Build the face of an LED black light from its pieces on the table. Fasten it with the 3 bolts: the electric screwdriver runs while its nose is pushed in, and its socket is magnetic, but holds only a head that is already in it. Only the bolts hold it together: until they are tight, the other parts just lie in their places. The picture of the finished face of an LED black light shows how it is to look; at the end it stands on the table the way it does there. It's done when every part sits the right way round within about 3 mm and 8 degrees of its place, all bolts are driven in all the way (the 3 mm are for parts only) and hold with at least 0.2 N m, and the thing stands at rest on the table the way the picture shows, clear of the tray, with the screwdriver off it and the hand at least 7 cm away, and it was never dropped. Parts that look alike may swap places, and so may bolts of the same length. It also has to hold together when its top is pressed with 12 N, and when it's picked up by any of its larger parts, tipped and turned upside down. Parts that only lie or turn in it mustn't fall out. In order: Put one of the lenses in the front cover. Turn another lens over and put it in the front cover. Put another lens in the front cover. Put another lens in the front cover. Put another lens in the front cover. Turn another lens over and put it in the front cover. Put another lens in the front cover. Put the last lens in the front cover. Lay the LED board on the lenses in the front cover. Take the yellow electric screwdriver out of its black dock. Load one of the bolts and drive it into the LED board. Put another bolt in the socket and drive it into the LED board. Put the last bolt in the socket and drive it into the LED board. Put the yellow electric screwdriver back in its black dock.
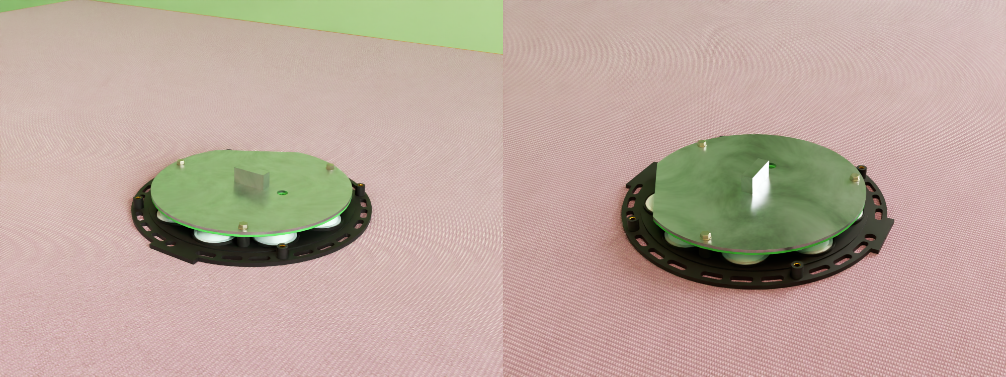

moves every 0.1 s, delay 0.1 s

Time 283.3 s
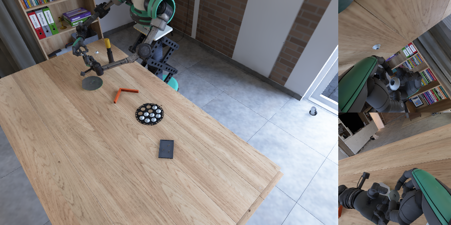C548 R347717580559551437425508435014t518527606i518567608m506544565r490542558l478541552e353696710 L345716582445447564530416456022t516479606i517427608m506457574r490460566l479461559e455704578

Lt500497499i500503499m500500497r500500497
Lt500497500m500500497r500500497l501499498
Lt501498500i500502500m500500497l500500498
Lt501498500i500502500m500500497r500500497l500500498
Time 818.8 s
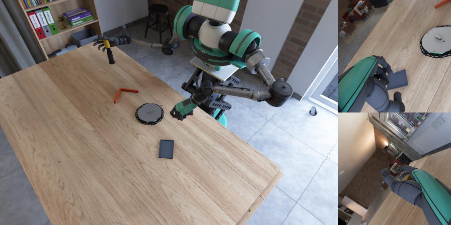C548 R384703589480492402403491521045t570582590i533636603m507646610r479623615l452594603e499716610 L519707434501600501597499523027t517482606i517424607m506456575r490459566l479461560e627665435

Rt497506496i501507492m499506493r499512488l501513490
Rt498503499r499507491l501507492
Rl501505494
Rt497502501
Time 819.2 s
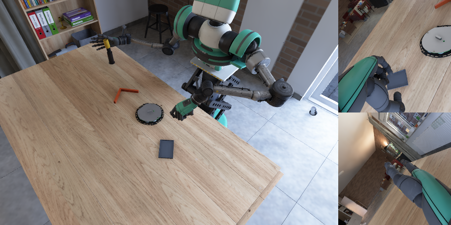C548 R384703589479492402403492521049t570588585i535646594m506657597r477645597l451620586e499716610 L519707433501600501597499523027t517482606i517424607m506456575r490459566l479461560e627665435

Rr500501499
R498502503
R496503510498500499500t497502501
R493504520
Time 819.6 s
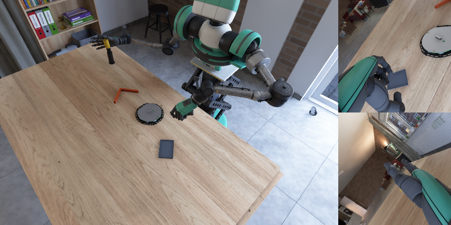C548 R384703590479492402403492521049t570588586i535646593m506657597r477648593l451624582e498715611 L519707433501600501597499523027t517482606i517424607m506456575r490459566l479461560e627665435

R490505530
R489503535t496502500
R490500535t501499500
R493499529t502498500
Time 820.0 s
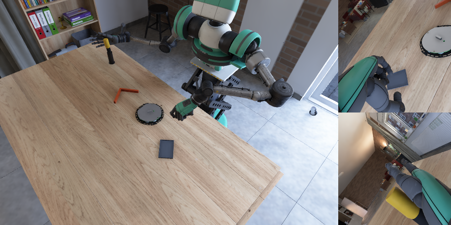C548 R380704601479491403403493521047t566590587i535646593m506657597r477648593l451624582e492711613 L518708433501600501597499523027t517482606i517424607m506456575r490459566l479461560e627665435

R496499521
R497499512
R498500505
hold
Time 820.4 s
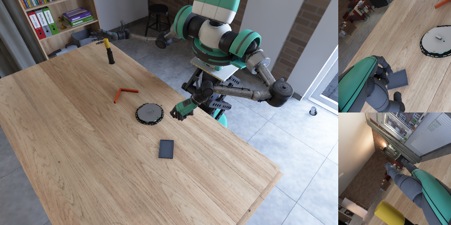C548 R378704611479490403403493521049t568588587i535646593m506657597r477648593l451624582e486705616 L519708433501600501597499523027t517482606i517424607m506456575r490459566l479461560e627665435

hold
hold
hold
hold
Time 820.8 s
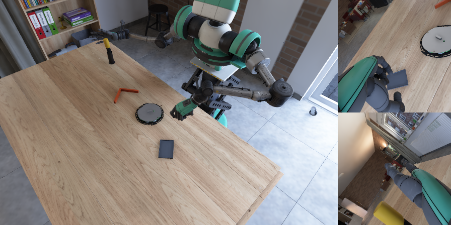C548 R378704611479491403403493521049t568588587i535646593m506657597r477648593l451624582e486705616 L519708433501600501597499523027t517482606i517424607m506456575r490459566l479461560e627665435

hold
hold
hold
hold
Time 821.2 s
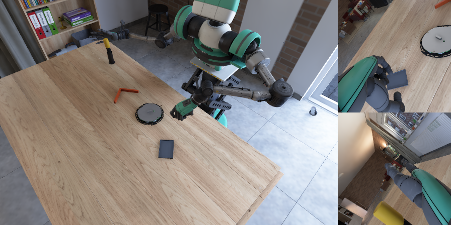C548 R377704611479491403403493521049t568588587i535646593m506657597r477648593l451624582e486705617 L519708433501600501597499523027t517482606i517424607m506456575r490459566l479461560e627665435

done
